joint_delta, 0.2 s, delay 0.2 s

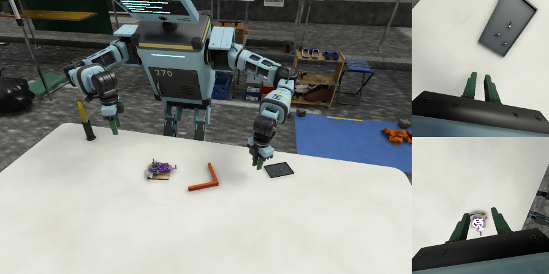R joints 106 23 -75 87 -98 102 -47, 540 -106 223, 0 0 -100, -95 -32 0, 48. L joints 82 72 -74 91 82 -76 -27, 460 484 62, -1 -3 -100, 72 69 -2, 18. Torso joints 433. Base. Camera 1319 462 818, -79 -19 -59, -23 97 -1

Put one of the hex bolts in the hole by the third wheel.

L477540505478523523166500 B500500500
